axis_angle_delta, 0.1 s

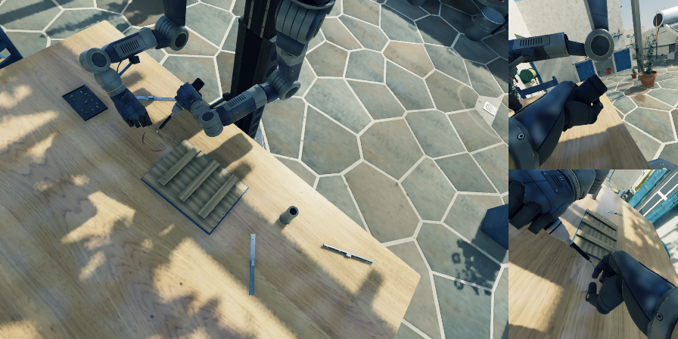R 403 -99 75, -10 2 -99, 11 99 1, 1, tips 17 35 106, 19 59 108, 7 44 74, -10 40 66, -21 39 59. L 200 -69 87, -42 -48 -77, -7 86 -50, 0, tips 36 -66 101, 20 -35 71, 6 -34 71, -9 -29 67, -21 -28 66. Base. Camera 665 458 907, -42 -15 -89, -63 76 17

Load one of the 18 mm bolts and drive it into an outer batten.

right position: -0.1 -1.1 1.5; rotation: -0.16 -0.99 -0.01 5.1; gripper: 0.1; thumb: 0.0 -0.1 0.0; index: 0.0 0.0 0.0; middle: 0.0 0.0 0.0; little: 0.0 0.0 0.0
left position: 1.4 1.0 4.5; rotation: -0.30 0.83 0.47 10.6; thumb: -0.2 -0.7 -0.4; index: 0.2 -0.9 -1.5; middle: 0.0 -0.8 -1.4; ring: -0.1 -1.2 -1.2; little: 0.0 -1.2 -2.2
base: 0.0 0.0 0.0
